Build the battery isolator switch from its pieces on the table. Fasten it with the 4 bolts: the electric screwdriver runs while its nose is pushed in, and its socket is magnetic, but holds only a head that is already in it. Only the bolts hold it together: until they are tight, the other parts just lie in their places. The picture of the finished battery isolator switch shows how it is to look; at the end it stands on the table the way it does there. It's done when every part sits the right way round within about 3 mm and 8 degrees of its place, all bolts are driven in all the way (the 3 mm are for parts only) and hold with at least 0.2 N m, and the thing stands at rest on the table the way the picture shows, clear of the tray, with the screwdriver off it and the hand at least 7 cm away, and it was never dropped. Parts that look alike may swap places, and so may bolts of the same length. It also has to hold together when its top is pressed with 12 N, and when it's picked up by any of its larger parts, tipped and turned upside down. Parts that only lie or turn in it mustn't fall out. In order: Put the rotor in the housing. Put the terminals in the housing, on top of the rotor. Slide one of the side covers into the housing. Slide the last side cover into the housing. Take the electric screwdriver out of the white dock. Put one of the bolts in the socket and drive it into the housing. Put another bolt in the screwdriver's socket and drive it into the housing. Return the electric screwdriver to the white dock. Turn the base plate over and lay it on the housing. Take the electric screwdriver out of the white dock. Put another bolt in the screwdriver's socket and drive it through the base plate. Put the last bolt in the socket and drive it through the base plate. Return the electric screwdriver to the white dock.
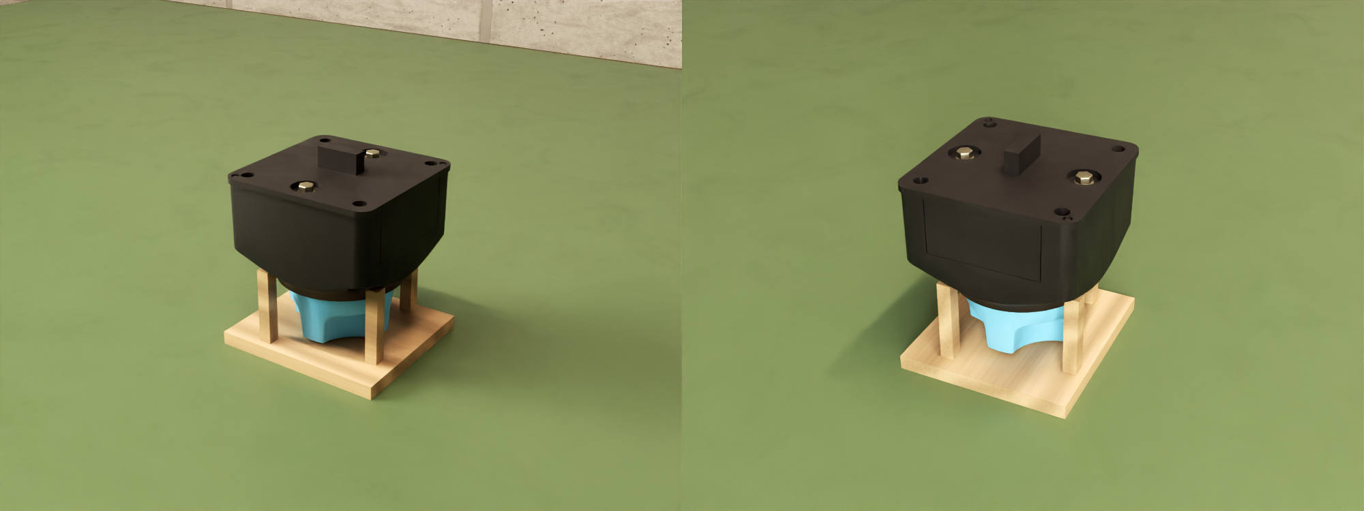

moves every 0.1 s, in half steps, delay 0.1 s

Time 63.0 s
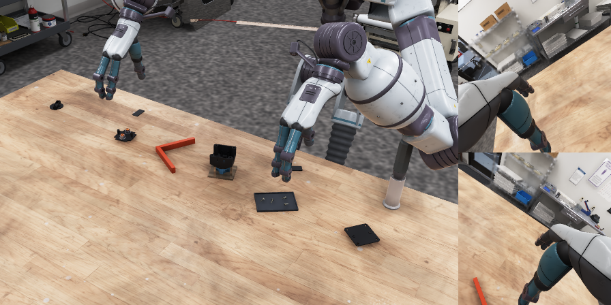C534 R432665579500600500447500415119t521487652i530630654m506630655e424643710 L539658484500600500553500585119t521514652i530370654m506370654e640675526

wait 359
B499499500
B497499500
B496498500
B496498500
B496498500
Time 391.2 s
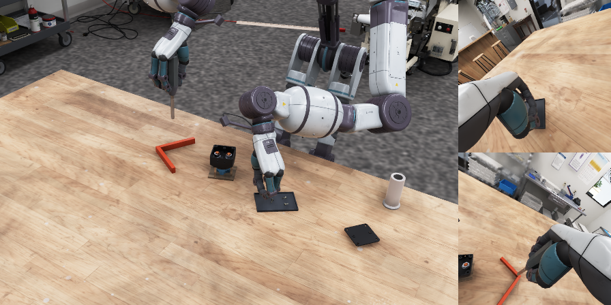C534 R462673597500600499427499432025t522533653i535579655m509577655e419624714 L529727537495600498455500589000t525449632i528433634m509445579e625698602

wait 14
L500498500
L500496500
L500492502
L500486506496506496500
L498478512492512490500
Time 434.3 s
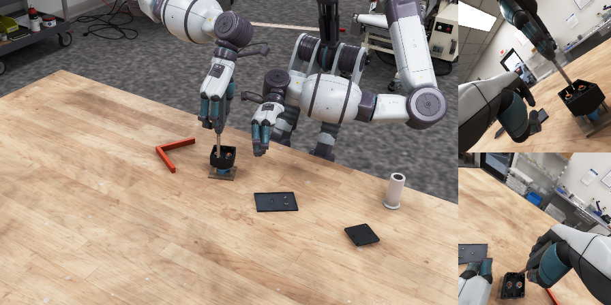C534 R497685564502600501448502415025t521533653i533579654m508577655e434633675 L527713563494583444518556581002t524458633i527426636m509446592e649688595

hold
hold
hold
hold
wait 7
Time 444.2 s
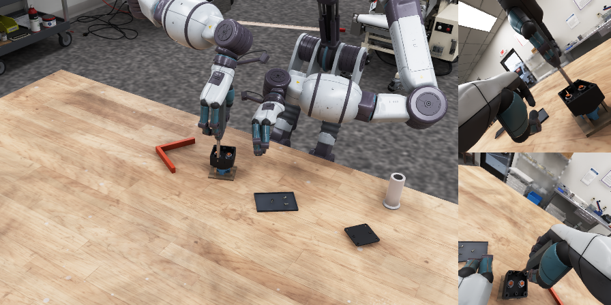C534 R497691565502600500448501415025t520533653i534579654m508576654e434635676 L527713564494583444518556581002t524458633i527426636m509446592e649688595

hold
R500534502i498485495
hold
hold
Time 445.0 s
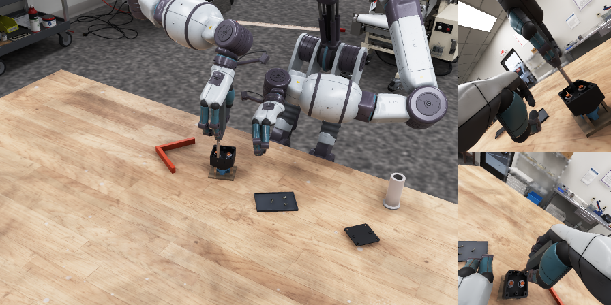C534 R497691565502600500448501415025t520533653i534578654m508576654e434636676 L527713564494583444518556581002t524458633i527426636m509446592e649688595

hold
hold
hold
hold
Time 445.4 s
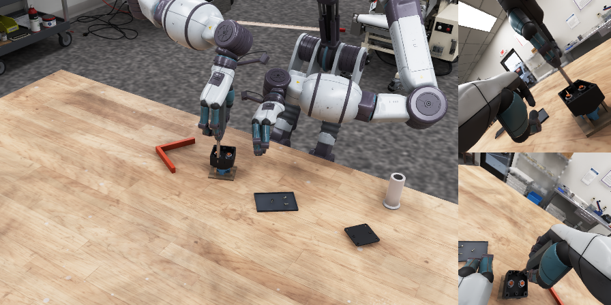C534 R497691565502600500448501415025t520533653i534578654m508576654e434636676 L527713564494583444518556581002t524458633i527426636m509446592e649688595

hold
hold
hold
hold
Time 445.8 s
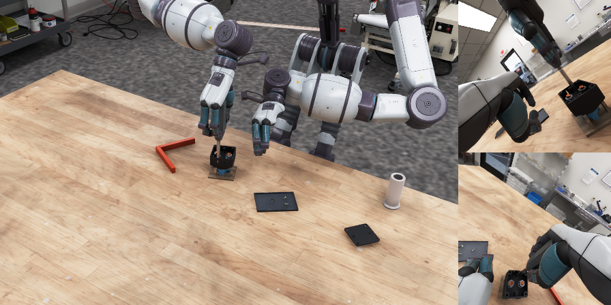C534 R497691565502600500448501415025t520533653i534578654m508576654e434636676 L527713563494582444518556581002t524458633i527426636m509446592e649688595

hold
hold
hold
hold
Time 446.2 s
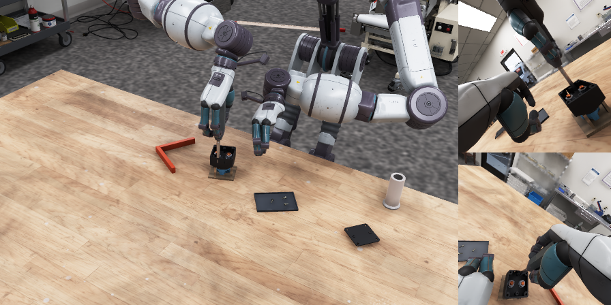C534 R497692564502600500448501415024t515533652i534577654m509577654e434636676 L527713563494583444518556581002t524458633i527426636m509446592e649688595

hold
hold
hold
R498524502
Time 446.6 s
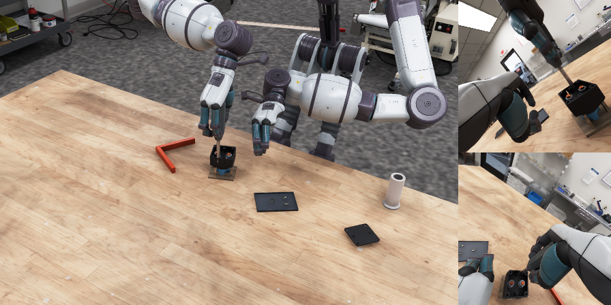C534 R497692565502600500448501415024t515533652i534577654m509577654e434636676 L527713563494582444518556581002t524458633i527426636m509446592e649688595

R498516502e500500500
R498508502
R496500506496502498500
R494498514488502496500
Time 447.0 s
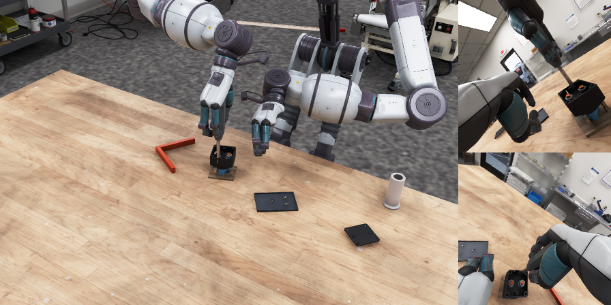C534 R497691565502600500448502415024t516533652i535577654m509577654e434635676 L527713563494583444518556581002t524458633i527426636m509446592e649689595

R492502522480500496500
R493506528476500495500
R491508530474500493500
R491510530474500493500t506533489e480524572
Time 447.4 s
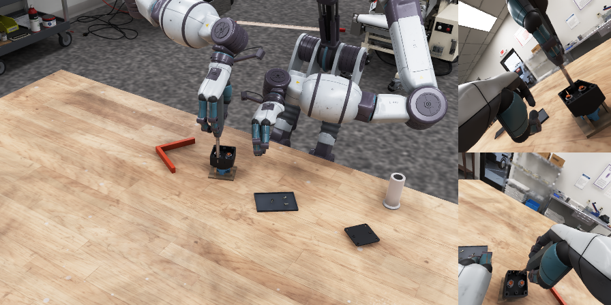C534 R496690568505599489447493415025t517533653i534578654m509577654e431638685 L527713563494583444518556581002t524458633i527426636m509446592e649688594

R491512530472500493500
R491516530470500493500
R493514528472500493500
R494510522478500494500m499486494
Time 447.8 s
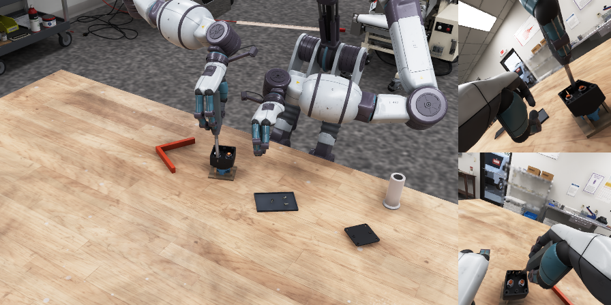C534 R494692573510595470447480418025t518532653i534578654m509577654e427643700 L527713563494583444518556581002t524458633i527426636m509446592e649689594

R494504516486500496500
R496492512t505533489
R496480512e494486512
R498472514
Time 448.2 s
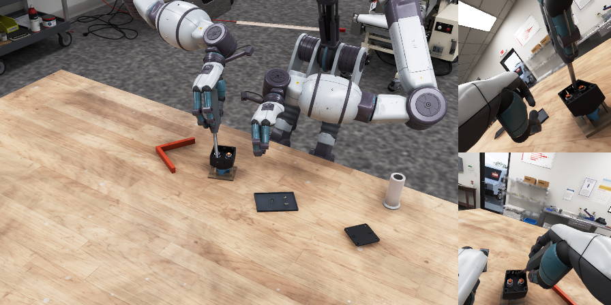C534 R493691577513591460446473420025t517533653i534578654m508577654e426646709 L527713563494583444518556581002t524458633i527426636m509446592e649689594

R498472514
R498480512t505533489
R500484508
hold
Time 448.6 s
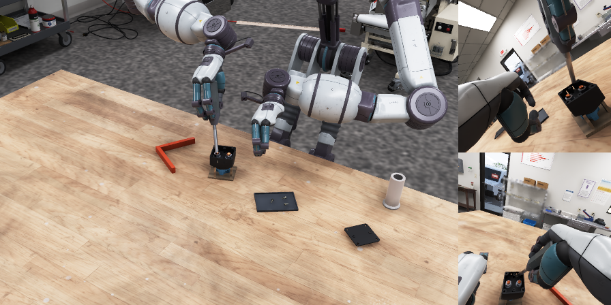C534 R493686579513591460446473420025t517533653i534578654m508577654e425643711 L527713563494583444518556581002t524458633i527426636m509446592e649688595

hold
Rt504533489
hold
hold
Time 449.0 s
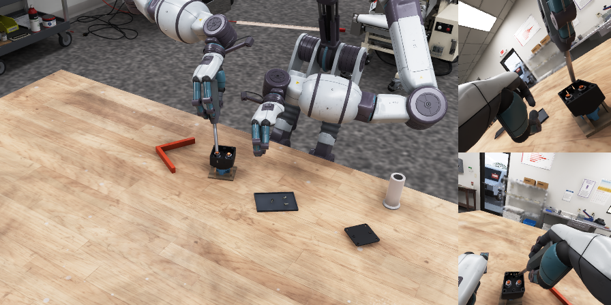C534 R493686579513591460446473420025t516533652i534578654m508577654e425643711 L527713563494583444518556581002t524458633i527426636m509446592e649688595

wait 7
R500498500t504532490
hold
hold
hold
hold
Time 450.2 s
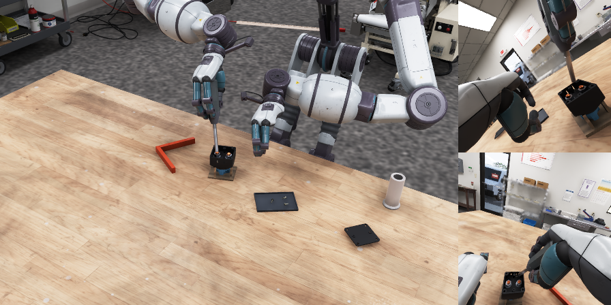C534 R493686579513591460446473420025t516533652i534578654m508577654e425643711 L527713563494583444518556581002t524458633i527426636m509446592e649688595

hold
hold
hold
Rt504532490
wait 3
Rm500485493
hold
Rt503532490
hold
hold
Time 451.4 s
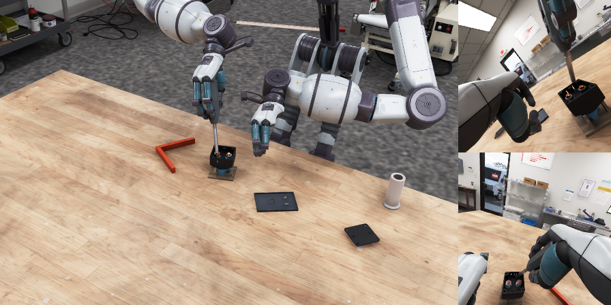C534 R493686579513591460446473420025t516533652i534577654m508577654e425643711 L527713563494583444518556581002t524458633i527426636m509446592e649688595

hold
Rt505532490
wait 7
Rt506532490
hold
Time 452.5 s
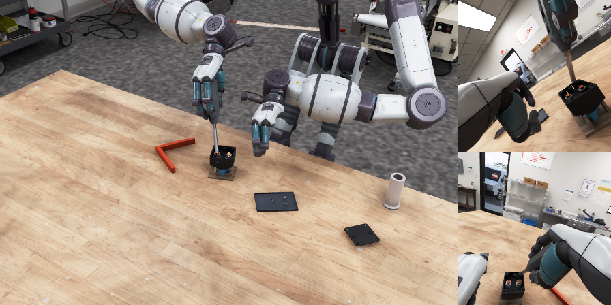C534 R493686579513591460446473420024t514533652i534577654m509577654e425643711 L527713563494583444518556581002t524458633i527426636m509446592e649688595

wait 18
Rt506533490
hold
hold
hold
hold
hold
Rt507532490
hold
hold
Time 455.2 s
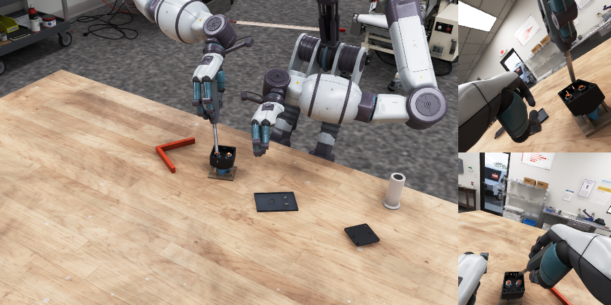C534 R493686579513591460446473420024t515533653i534577654m509577654e425643711 L527713563494583444518556581002t524458633i527426636m509446592e649688595

hold
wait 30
R500496500 L500498500500502498500
R498490500 L498496498500506498500
R498478500502500500500 L492490496502514494500
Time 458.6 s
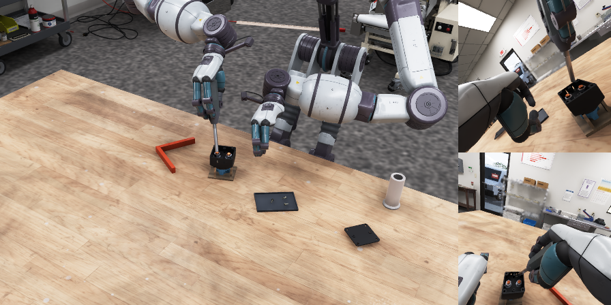C534 R493686579513591460446473420025t515533653i534577654m509577654e425643711 L527713563494583444519556581002t524458633i527426636m509446592e649688594

R498464498506498502500e492470488 L486482496506528490500
R498448494512494504500 L480474494508540488500
R494432490520490506500 L476468491510548486500e541430451
R492418488528486507500 L474466491510554482500
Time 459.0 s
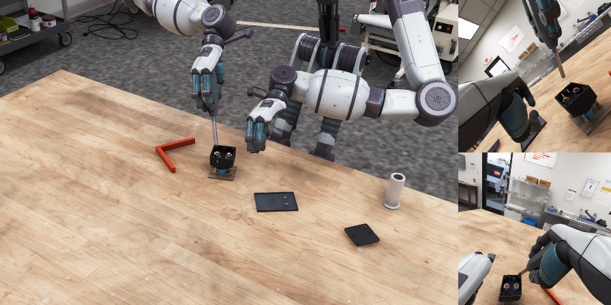C534 R492678579512593466448477418025t515533653i534577654m509577654e423638708 L523710562489585449540551576002t524458633i527425636m509446592e653682590

R488406486534482511500e491404444 L472460491512560482500
R488410486536482511500 L470462493514562482500
R490418486532484509500 L470460489514560482500e523402445
R492436488526486507500 L474466487514560482500
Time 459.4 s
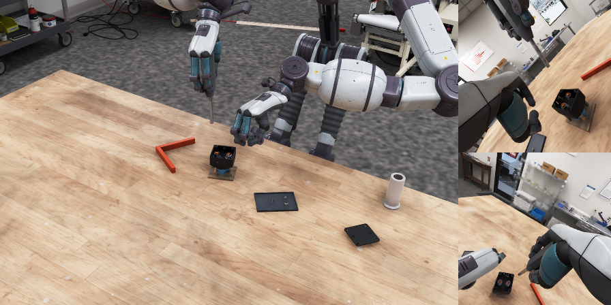C534 R490663577509599486458491410024t515533653i534577654m509577654e422621698 L518703561484590459570540559002t525458633i527425636m509446592e660666579

R494454492518490506500 L482472480514560482500
R496474498512496504500 L493484474514560482500
R500486500m499484493 L509496464514556484500
L523508457514550484500
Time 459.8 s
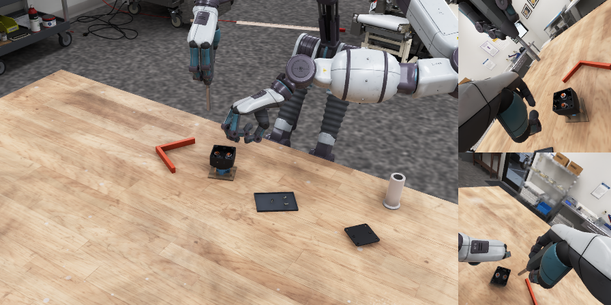C534 R489654576505600501465503406024t515533653i534577654m509577654e423612691 L513699558483595472593524526002t525458633i527425636m509446592e662646570

L533516453512544486500
Rt506532490 L537520451510542488500e502430482
L539526449510540488500
L541526447510540486500
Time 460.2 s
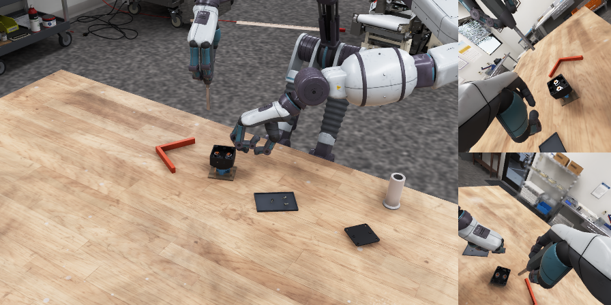C534 R489653576505600501465503406024t515533653i534577654m508577654e423612691 L521703548487598484599512492002t525458633i527425636m509446592e664630565

L541530449510542484500
L545534445510546484500
L551542439512554482500
L553546439512556480500
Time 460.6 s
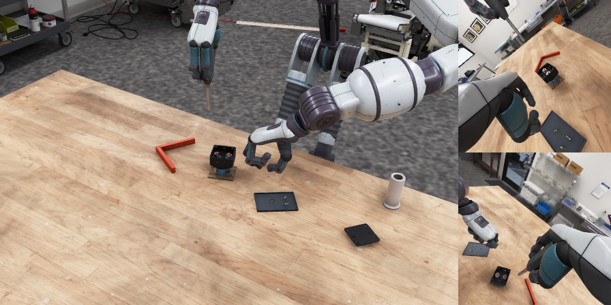C534 R489653576505600501465503406024t515533653i534577654m508577654e423612691 L528708539493599492594504467002t525458633i527425636m509446592e660629563

L545542445510550482500
L537540457508538484500e436512487
Re498496502 L529538469506528488500
L520534482504518492500
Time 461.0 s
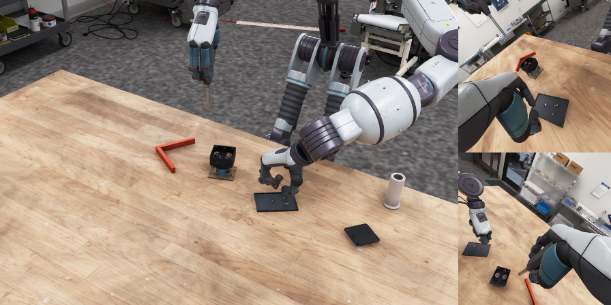C534 R488654576505600501465503406024t515533653i534577654m508577654e423612691 L539718527503600500576498435002t525458633i527425636m509446592e648634561

L510524492
Rt505532490 L504516500500502496500
L500506500
hold
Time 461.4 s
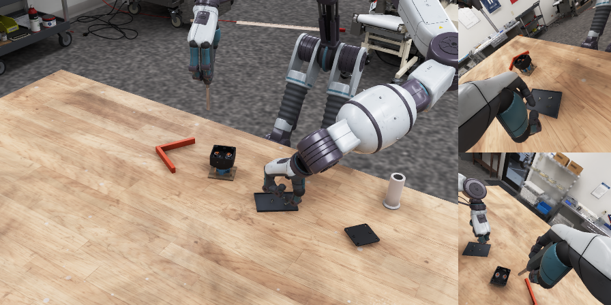C534 R489654576505600501465503406024t515533653i534577654m508577654e423612691 L541722526506600501572497431002t525458633i527425636m509446592e643636561

Rm500484493
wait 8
Rt506532490
hold
hold
hold
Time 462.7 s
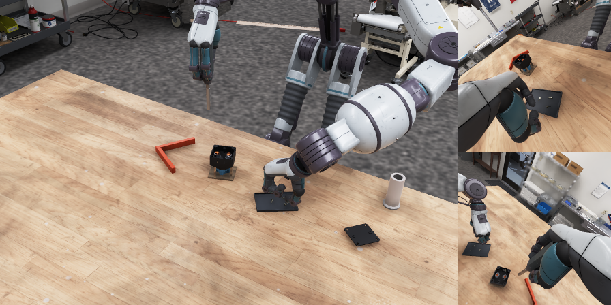C534 R489653576505600501465503406024t515533653i534577654m509577654e423612691 L541722525506600501572496431002t525458633i527425636m509446592e643636561

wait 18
L502502504
L504508510
L508518520
L513526530
L515530532
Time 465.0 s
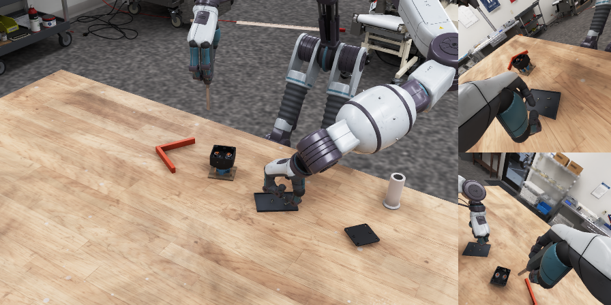C534 R489653576505600501465503406024t515533653i534577654m509577654e423612691 L541724527506600501572496431002t525458633i527425636m509446592e644636562

L513530528500500498500
L508526520
L504520510e502502500
L502516502
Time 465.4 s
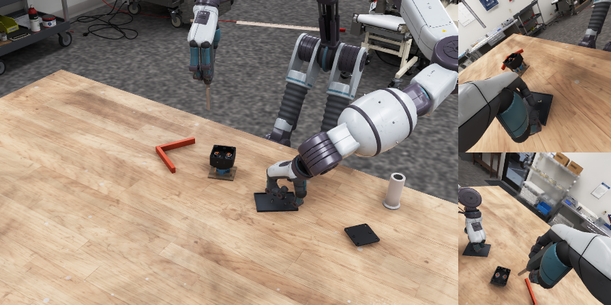C534 R489653576505600501465503406024t515533653i534577654m509577654e423612691 L544730533507600501572495431002t525458633i527425636m509446592e647639563

L500514500
L500510500
L502508500
L502504500
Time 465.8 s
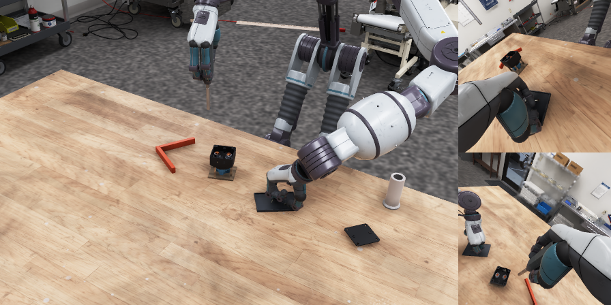C534 R489653576505600501465503406024t515533653i534577654m509577654e423612691 L544733533507600501572495431002t525458633i527426636m509446592e647640563

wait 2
Li499500500
Rt507533490
hold
Lt500499500
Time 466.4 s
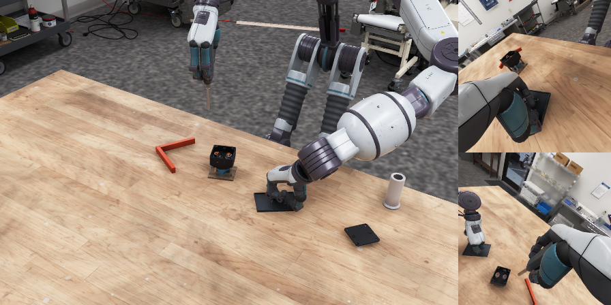C534 R489653576505600501465503406024t516533653i534577654m509577654e423612691 L544733533507600501572496431002t524458633i527426635m509446592e647640563

L502504500
Lt500497499i500502500m500500499
L504506502t500496498i500503499m500501496
Lt500496498i501504499
L504506500t500496499m500500496
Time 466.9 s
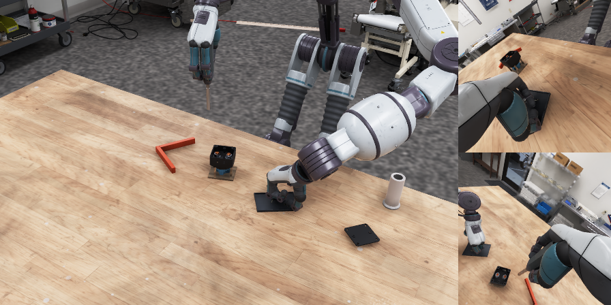C534 R489653576505600501465503406024t516533653i534577654m509577654e423612691 L545734534507600501572496431000t525455632i527428634m509446590e647640563

Li500502500m500500496
Li500502500m500500496
Lt500498500m500500496
Lt500499500m500500496
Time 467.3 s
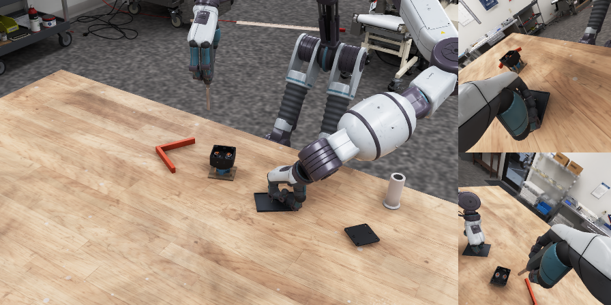C534 R489653576505600501465503406024t516533653i534577654m509577654e423612691 L545734533507600501572496431000t525452632i528431633m509446585e647640563

Rt506532490 Lt500498500i500501501m500500496
Li500502501m500500497
Lt500498499m500499497
Lt500498499i500502500
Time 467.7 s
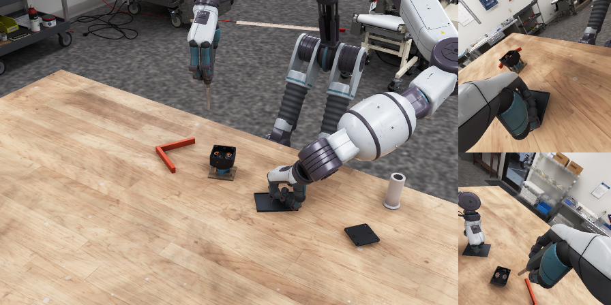C534 R489653576505600501465503406024t516533653i534577654m509577654e423612691 L545734533507600501572496431000t525451632i528433633m509446581e647640563

Lt500499500i500500501m500498499
Lm500499501
Lm500500503
Lt500499500i500501500
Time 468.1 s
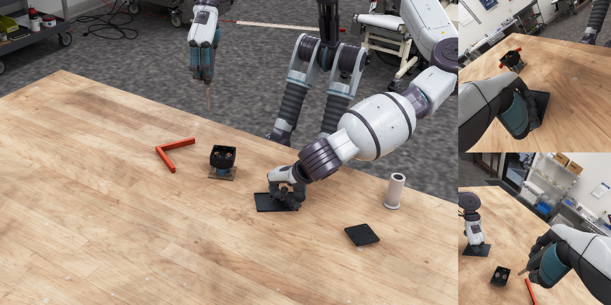C534 R489653576505600501465503406024t516533653i534577654m509577654e423612691 L545734533507600501572496431000t524450632i528433634m509444580e647640563

hold
Lm500500501
hold
Lm500500501
L500500500
L500496500
L500488500
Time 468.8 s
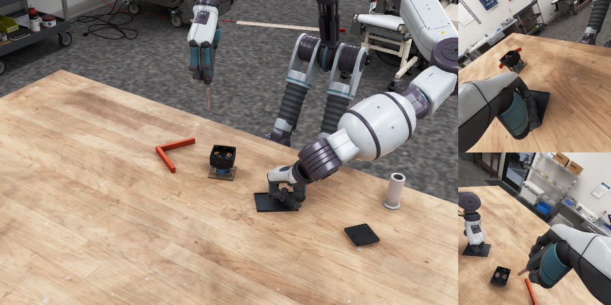C534 R489653576505600501465503406024t516533653i534577654m509577654e423612691 L545734533507600501572496431000t524450632i528433634m509445583e647640563

L502478500t500498500
L500470500i500502500
L500468500t500498499m500500499
Rt505532490 L500474500t500498499
